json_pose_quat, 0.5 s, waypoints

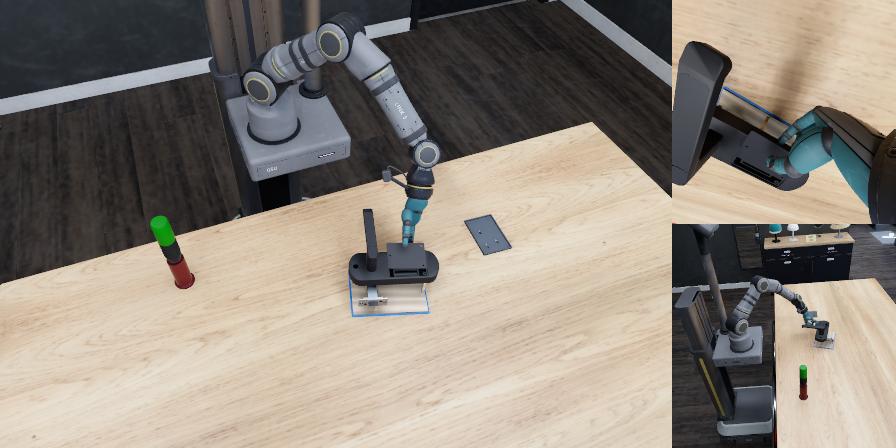R 543 176 845, 81 -52 -28, -20 20 -96, 11, tips 13 23 104, 13 57 105, 6 36 60. Base. Camera 1124 -217 1789, -58 22 -79, 35 94 0
{"arm": {"position": [0.543, 0.176, 0.845], "rotation": [0.300, -0.363, 0.713, -0.520], "gripper": 0.011, "thumb": [0.013, 0.023, 0.104], "index": [0.013, 0.057, 0.105], "middle": [0.006, 0.036, 0.060]}, "base": [0.000, 0.000, 0.000]}

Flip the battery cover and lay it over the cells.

{"arm": {"position": [0.528, 0.180, 0.853], "rotation": [0.264, -0.391, 0.750, -0.464], "gripper": 0.012, "thumb": [0.013, 0.022, 0.104], "index": [0.013, 0.056, 0.105], "middle": [0.006, 0.036, 0.062]}}
